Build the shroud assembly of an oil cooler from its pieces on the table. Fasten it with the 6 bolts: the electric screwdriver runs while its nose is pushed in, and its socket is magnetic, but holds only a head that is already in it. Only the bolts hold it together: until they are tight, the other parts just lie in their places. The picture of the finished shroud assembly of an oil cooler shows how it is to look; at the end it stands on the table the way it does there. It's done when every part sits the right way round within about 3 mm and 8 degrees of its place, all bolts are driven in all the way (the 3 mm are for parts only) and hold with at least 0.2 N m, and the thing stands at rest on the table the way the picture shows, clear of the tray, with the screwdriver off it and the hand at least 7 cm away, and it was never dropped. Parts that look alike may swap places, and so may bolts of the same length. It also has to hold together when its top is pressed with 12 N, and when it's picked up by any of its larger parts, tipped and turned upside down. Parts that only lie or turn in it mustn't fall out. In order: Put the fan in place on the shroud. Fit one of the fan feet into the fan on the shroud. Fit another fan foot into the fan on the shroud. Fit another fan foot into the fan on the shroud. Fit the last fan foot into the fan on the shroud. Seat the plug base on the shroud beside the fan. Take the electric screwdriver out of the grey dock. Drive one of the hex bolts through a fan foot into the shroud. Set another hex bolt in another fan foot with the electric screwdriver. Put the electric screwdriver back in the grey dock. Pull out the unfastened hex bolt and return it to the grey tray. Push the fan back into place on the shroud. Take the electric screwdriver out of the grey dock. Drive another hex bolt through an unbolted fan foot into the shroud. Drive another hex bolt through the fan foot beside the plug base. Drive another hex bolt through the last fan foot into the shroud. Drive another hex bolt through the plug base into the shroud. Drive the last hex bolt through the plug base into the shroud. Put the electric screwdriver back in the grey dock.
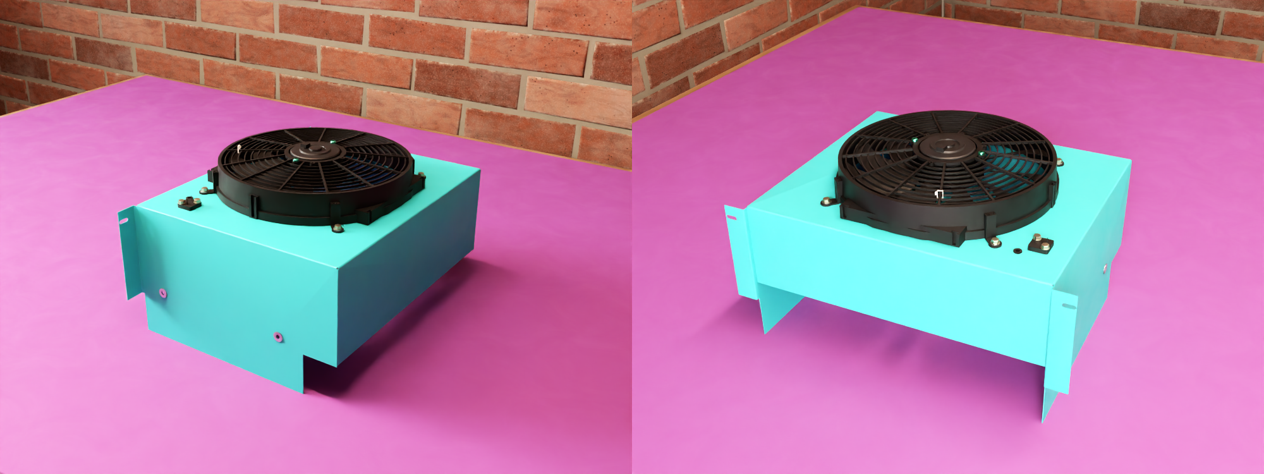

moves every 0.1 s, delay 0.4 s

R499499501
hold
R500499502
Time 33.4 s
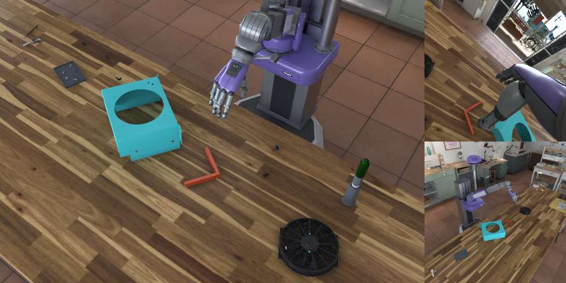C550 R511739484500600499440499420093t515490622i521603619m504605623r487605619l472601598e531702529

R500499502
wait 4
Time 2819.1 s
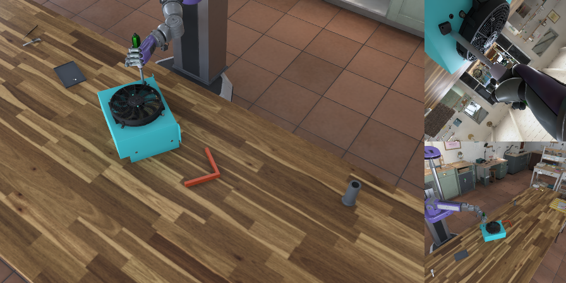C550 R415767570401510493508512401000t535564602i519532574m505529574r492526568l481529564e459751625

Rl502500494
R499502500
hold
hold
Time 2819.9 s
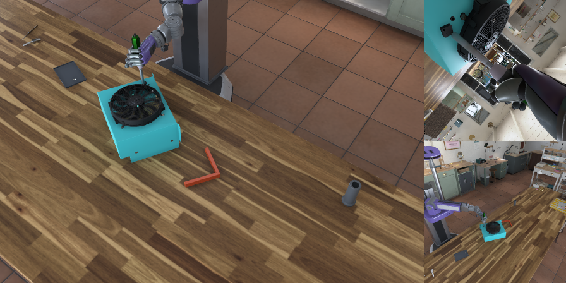C550 R415767570401511493508512401000t535564602i519532574m505529574r491526568l480528564e459752625

hold
hold
hold
hold
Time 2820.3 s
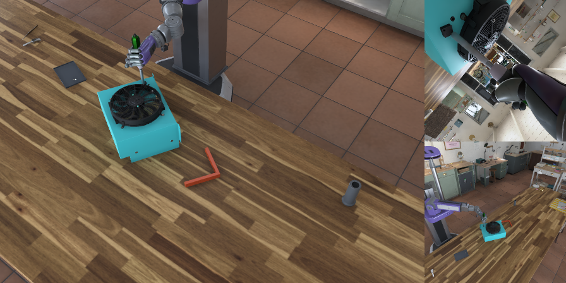C550 R415767570401511493509512401000t535564602i519532574m505529574r491526568l480528564e459752625

hold
hold
hold
hold
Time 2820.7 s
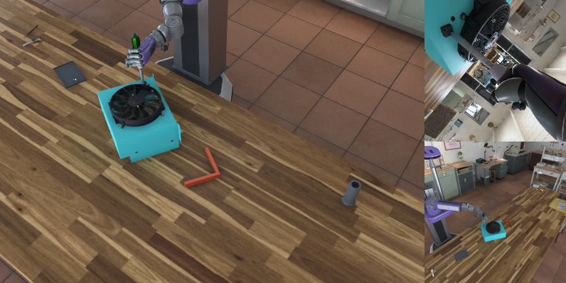C550 R415767570401511493509512401000t535564602i519532574m505529574r491526568l480528564e459752625

hold
hold
hold
hold
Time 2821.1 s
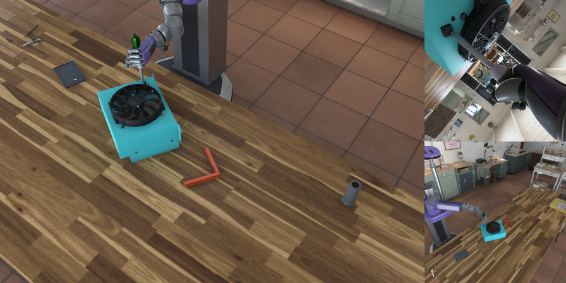C550 R415768570401511493509512401000t535564602i519532574m505529574r491526568l480528564e459752625

hold
hold
hold
hold
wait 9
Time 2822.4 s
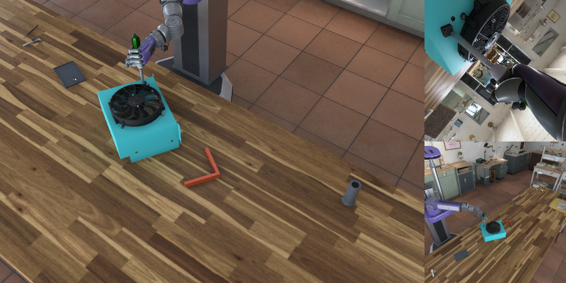C550 R415767570401511493508512401000t535564602i519532574m505529574r491526568l480528564e459752625

hold
hold
hold
hold
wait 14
